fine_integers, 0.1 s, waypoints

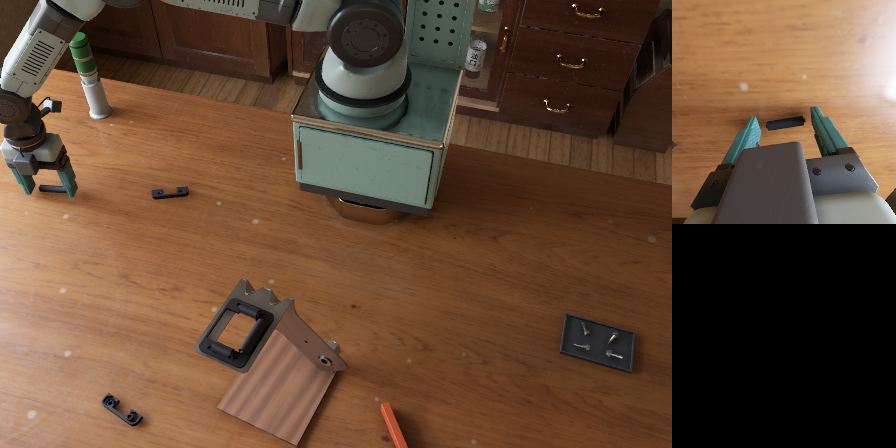R 184 -595 21, 0 0 -100, 18 -98 0, 73. Camera 923 170 1002, -62 -16 -77, -26 96 1
18433,-59532,2094,-31261,-2884,20,7331

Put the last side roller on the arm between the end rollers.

18479,-59603,1819,-31268,-2885,20,7330
